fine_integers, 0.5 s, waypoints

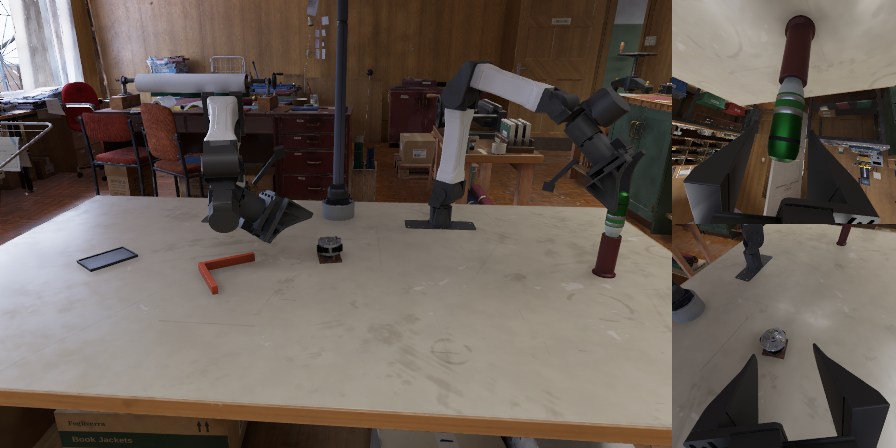R 376 -54 140, -38 73 -56, 84 53 13, 72. L 350 628 165, 49 55 -67, -75 66 0, 66. Camera 1361 104 476, -94 -8 -35, -8 100 0
37592,-5379,14031,-10193,-20171,-6962,7190,35046,62776,16452,-9603,21426,4289,6644

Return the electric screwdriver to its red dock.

37578,-5371,14007,-10193,-20162,-6943,7181,33338,60490,19304,-9595,21451,4271,6644
